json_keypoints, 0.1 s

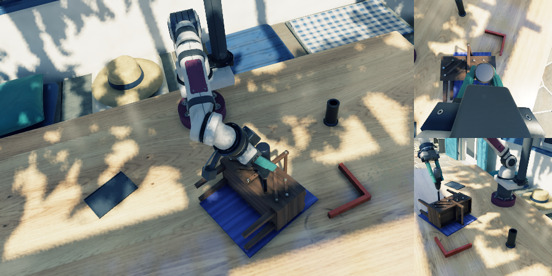R 459 81 247, -17 51 -85, 95 31 0, 32. Camera 971 -83 947, -67 5 -74, 24 96 -14
{"arm": {"points": [478.8, 20.3, 348.0, 434.3, 73.2, 246.5, 483.5, 89.3, 246.5]}}

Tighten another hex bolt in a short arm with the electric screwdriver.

{"arm": {"points": [478.6, 20.6, 346.1, 449.5, 77.8, 244.2, 468.5, 84.1, 244.2]}}
